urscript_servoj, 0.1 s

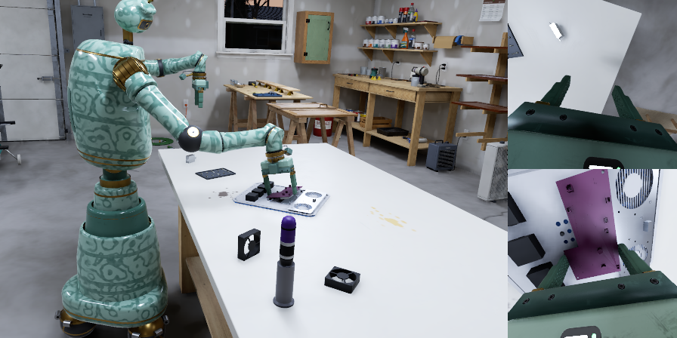R joints 45 35 -23 66 63 -102 168, 577 -448 34, 17 -17 -97, 72 -65 25, 90. L joints 89 61 -72 122 136 -126 106, 410 267 254, 0 0 -100, 0 100 0, 78. Torso joints 309. Base. Camera -3 -1827 557, 31 91 -28, 95 -31 4
servoj([0.7924, 0.6126, -0.4089, 1.1540, 1.0991, -1.7889, 2.9367]) # right
rq_move(46) # right
servoj([1.5494, 1.0563, -1.2544, 2.1355, 2.3731, -2.2028, 1.8478]) # left
rq_move(75) # left
set_torso([0.309])
set_base([0.000, 0.000, 0.0000])

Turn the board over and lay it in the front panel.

servoj([0.8076, 0.6025, -0.4067, 1.1107, 1.1209, -1.8003, 2.9172]) # right
rq_move(69) # right
servoj([1.5515, 1.0559, -1.2550, 2.1364, 2.3751, -2.2039, 1.8501]) # left
set_base([0.000, 0.000, 0.0002])
